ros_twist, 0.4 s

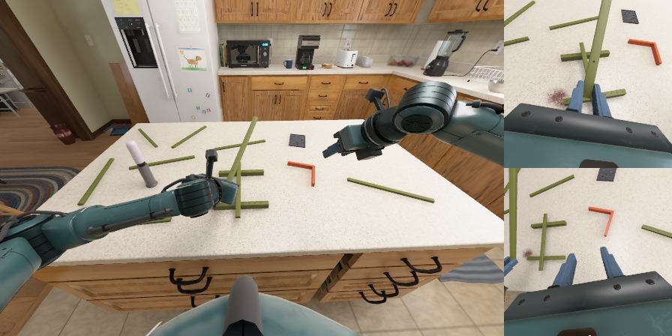R 492 -248 267, 61 14 -78, 18 -98 -4, 45. L 498 61 153, 78 -18 -59, -31 -94 -13, 17. Base. Head -2 39. Camera 115 -3 523, 78 -3 -63, -4 -100 0

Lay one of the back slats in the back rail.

right_twist: {linear: {x: 0.000, y: -0.001, z: -0.008}, angular: {x: -0.07, y: -0.06, z: 0.00}}
right_gripper: {position: 0.045}
left_twist: {linear: {x: -0.044, y: 0.009, z: -0.081}, angular: {x: -0.13, y: 0.65, z: 0.52}}
left_gripper: {position: 0.000}
cmd_vel: {linear: {x: 0.000, y: 0.000}, angular: {z: 0.000}}
head: {pan: 0.00, tilt: 0.00}
